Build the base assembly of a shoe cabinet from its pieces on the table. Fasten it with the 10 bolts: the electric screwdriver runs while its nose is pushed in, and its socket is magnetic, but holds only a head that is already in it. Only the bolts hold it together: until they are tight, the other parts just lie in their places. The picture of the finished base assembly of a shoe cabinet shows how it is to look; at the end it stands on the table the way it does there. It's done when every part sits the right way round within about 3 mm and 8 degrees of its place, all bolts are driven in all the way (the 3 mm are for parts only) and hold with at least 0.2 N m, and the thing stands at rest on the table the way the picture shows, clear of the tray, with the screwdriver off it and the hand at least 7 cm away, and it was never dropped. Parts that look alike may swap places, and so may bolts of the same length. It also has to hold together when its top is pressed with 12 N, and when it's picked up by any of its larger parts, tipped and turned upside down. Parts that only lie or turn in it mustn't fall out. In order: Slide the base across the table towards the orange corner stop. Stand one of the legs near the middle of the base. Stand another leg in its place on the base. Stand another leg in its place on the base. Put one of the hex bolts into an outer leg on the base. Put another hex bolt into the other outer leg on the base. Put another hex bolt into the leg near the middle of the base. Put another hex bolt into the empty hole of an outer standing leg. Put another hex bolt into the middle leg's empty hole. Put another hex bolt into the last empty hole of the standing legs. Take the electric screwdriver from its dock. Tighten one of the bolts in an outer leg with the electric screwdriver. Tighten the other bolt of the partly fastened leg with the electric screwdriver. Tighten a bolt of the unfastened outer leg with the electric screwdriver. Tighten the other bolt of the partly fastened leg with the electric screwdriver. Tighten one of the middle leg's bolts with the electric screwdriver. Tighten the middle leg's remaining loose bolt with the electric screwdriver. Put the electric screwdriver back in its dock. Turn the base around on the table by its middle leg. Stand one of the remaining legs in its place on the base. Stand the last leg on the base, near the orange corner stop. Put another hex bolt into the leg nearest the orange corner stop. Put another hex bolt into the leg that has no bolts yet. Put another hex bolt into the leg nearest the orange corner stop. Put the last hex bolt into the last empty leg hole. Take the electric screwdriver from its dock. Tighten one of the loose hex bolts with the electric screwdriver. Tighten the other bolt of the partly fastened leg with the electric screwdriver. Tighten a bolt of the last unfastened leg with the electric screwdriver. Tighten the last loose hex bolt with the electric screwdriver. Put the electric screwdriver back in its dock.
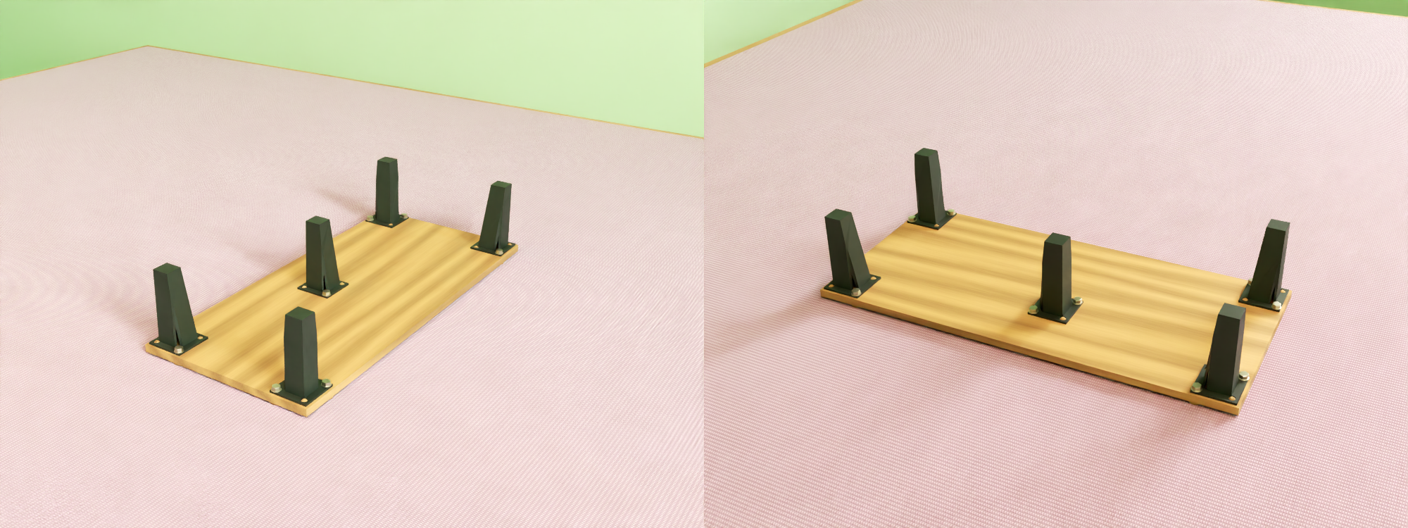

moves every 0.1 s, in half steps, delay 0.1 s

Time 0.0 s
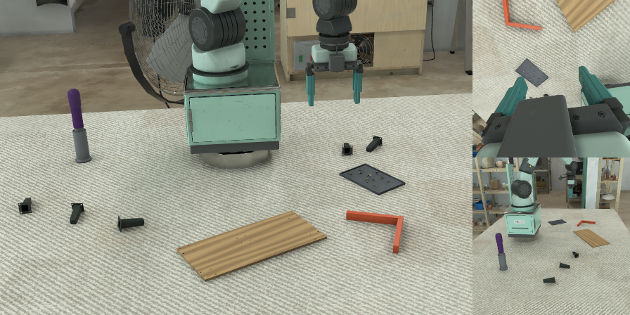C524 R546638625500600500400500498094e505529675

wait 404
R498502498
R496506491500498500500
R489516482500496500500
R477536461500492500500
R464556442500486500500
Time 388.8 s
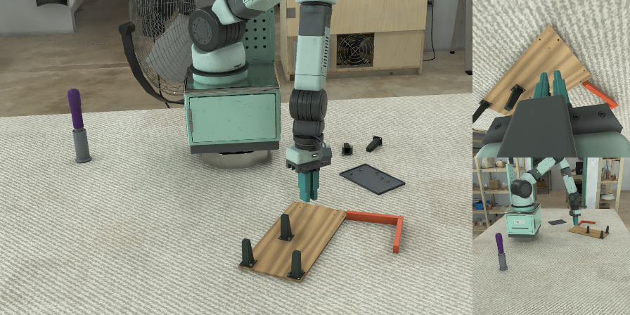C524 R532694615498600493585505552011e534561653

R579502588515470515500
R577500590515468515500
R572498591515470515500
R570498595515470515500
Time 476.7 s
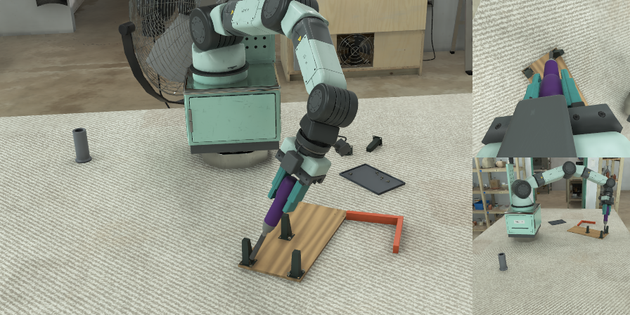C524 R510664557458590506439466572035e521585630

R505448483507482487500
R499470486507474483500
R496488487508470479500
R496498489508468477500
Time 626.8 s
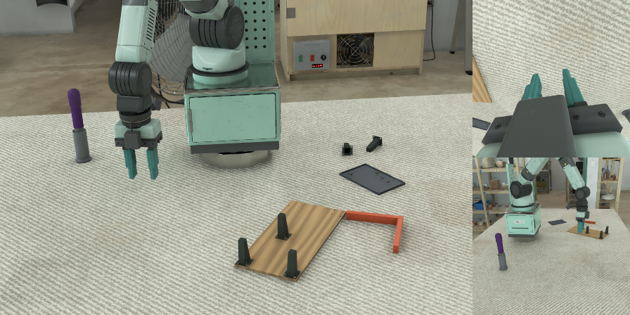C524 R438669602502600501401502516040e451545648

R582516467500458500500
R583514471498460498500
R584512473500460498500
R584512475500460500500
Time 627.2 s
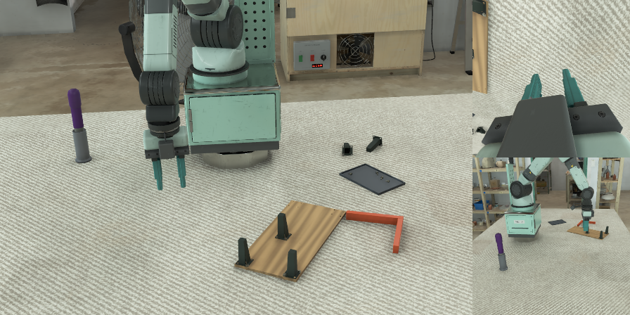C524 R454672595503600502401503487040e457548643

R586512477500460500500
R583512483498460498500
R584512485498460498500
R586514488500460498500
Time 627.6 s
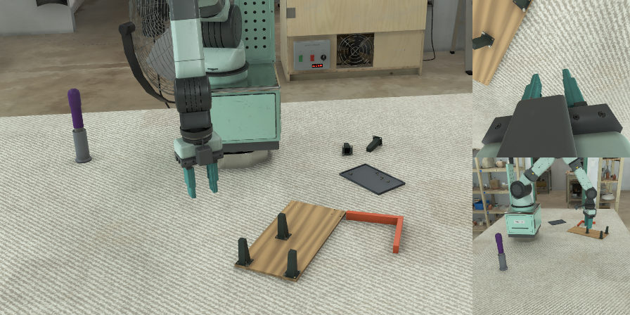C524 R471675590503600502409503459040e465551638

R589514490500458500500
R589512494500460500500e534518484
R590514499500460498500
R591514501500460498500
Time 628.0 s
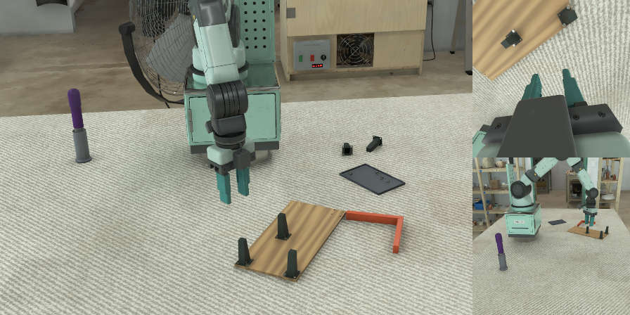C524 R489678589502600503425504435040e472554635

R587512504500460498500
R580514507500464498500
R568518507498470500500
R544528504498482500500
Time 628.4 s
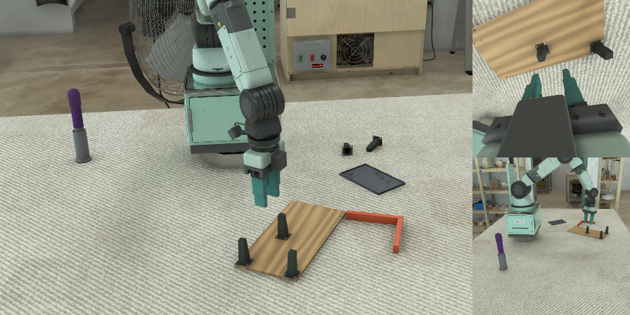C524 R507680589502600504446505416040e480558631

R518532501500492500500
R506530501
R504520501
hold
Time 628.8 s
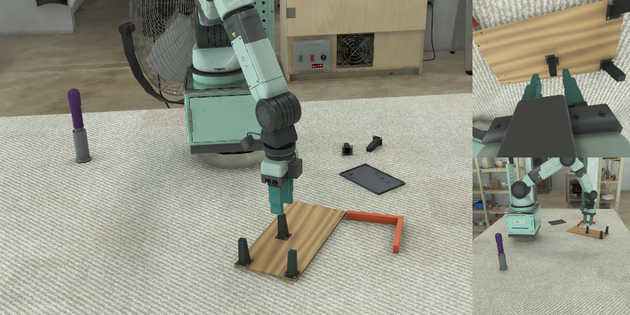C524 R513686590502600504453505412040e484563629

hold
hold
hold
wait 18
R500506500
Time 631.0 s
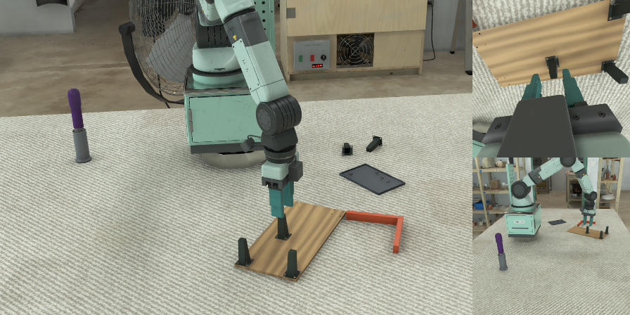C524 R513687590502600504453505412040e485563628

R498516498500498500500
R498530498
R500542498
R502550500500500500490
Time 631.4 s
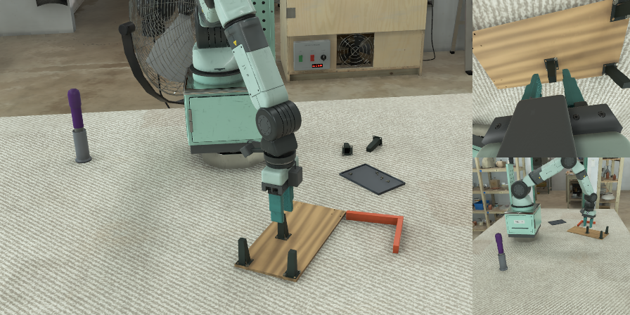C524 R513691590502600504454505411040e485566627

R500544500
R500534500498500500487
R500522500
R500512500
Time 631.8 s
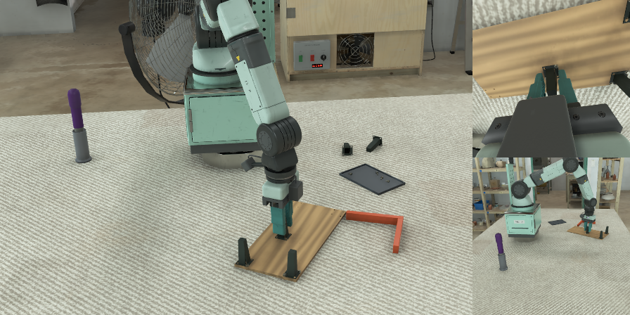C524 R513700590502600504454504411027e487572624

hold
R500502500
R500502500500500500473
hold
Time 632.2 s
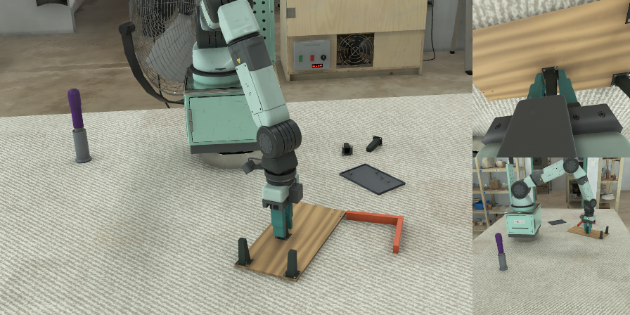C524 R513701590502600503454504411020e487573624

R500500500
hold
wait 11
R496498497500502500500
R493498497
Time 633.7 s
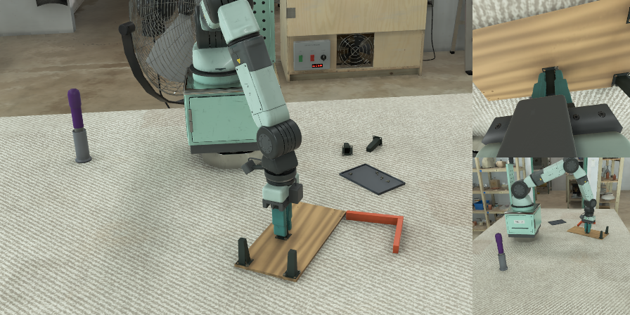C524 R513701590502600504454504411016e487573624

R488498498500504500500
R484498497500506500500
R478498496500510500500
R476498496500512500500
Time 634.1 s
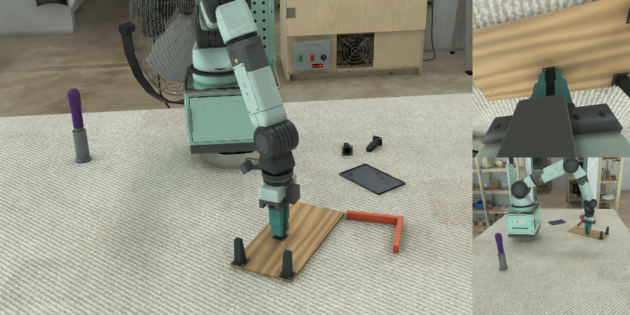C524 R511701589502600504451504413016e486573624

R474498497500516500500
R474498497500520500500
R476498498500522500500
R480500500500522500500
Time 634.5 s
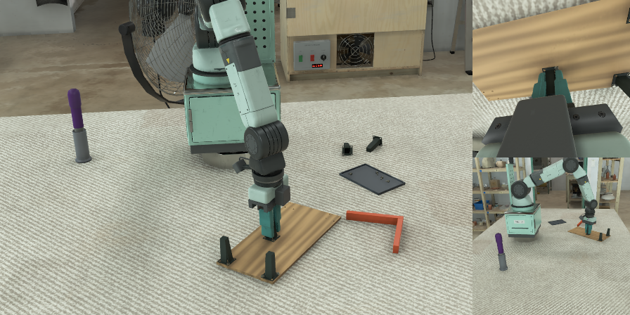C524 R506701589502600504442504419016e483572624

R482500501500524500500
R487498502500524500500
R491498502500526500500
R495500503500526500500
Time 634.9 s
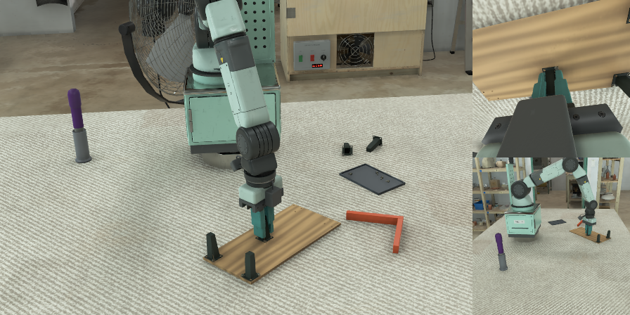C524 R502701589503600503429504430016e482572624

R497500504500526500500
R501500504500526500500
R501500504500524500500
R503500505500526500500
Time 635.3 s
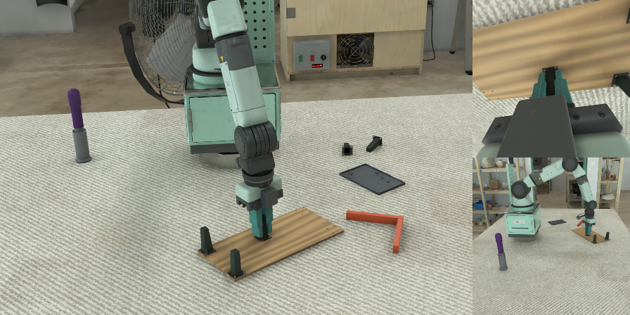C524 R501701589503600503417504444016e483571624

R505500505500526500500
R509498508500526500500
R507498507500526500500
R509498508500526500500
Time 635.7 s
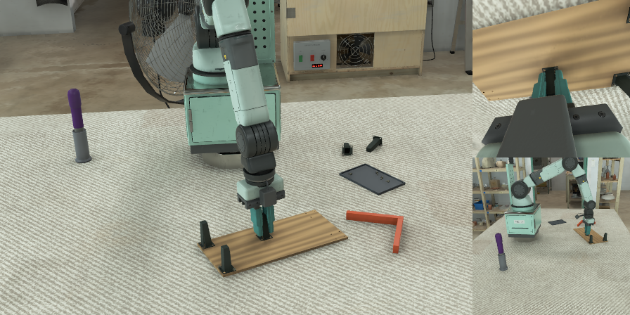C524 R502701590504600502408504460016e486570625

R513498508500526500500
R513498507500524500500
R511500506500524500500
R513500507500524500500
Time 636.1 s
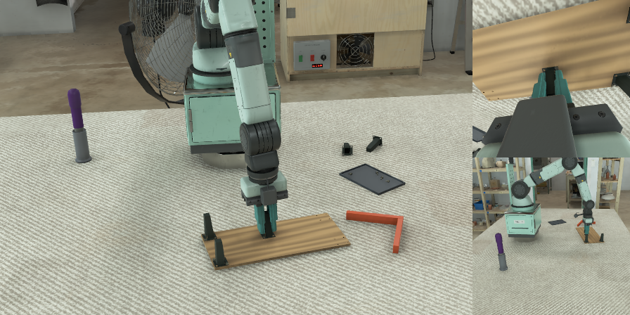C524 R505701592504600501403504477016e489569626

R513498507500524500500
R515498507500524500500
R515498509500524500500
R517498509500524500500
